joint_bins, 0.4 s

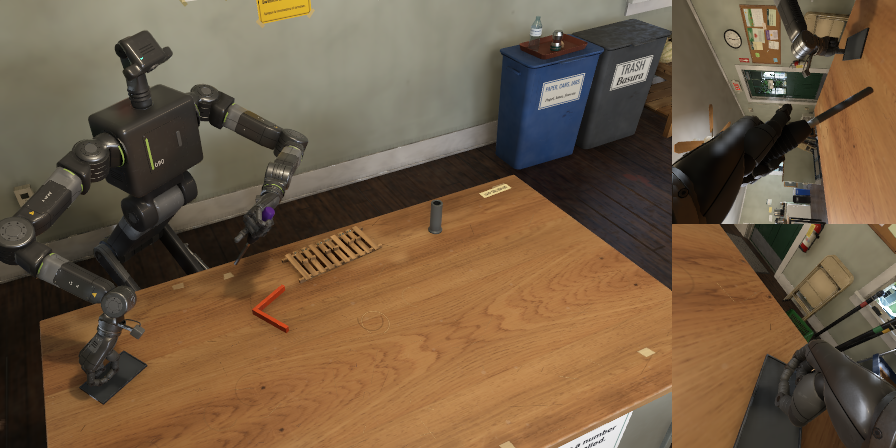R joints 68 74 -92 93 48 -84 126, 388 -561 785, 0 1 -100, -10 -100 -1, 0, tips 17 40 106, 19 52 108, 7 45 62, -10 43 56, -22 42 51. L joints 68 18 -64 86 -102 30 116, 580 -117 1024, 70 -44 -57, 28 89 -35, 0, tips 65 -96 79, 21 -29 73, 5 -27 63, -11 -25 57, -29 -45 74. Torso joints 283. Base. Camera 1502 -984 2001, -50 63 -59, 81 59 -5

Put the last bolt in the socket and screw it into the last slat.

134 132 132 133 133 122 114 0 128 128 128 128 128 128 128 128 128 128 128 128 128 128 128 128 128 128 128 128 128 128 0 128 128 128 128 128 128 128 128 128 128 128 128 128 128 128 128 128 128 128
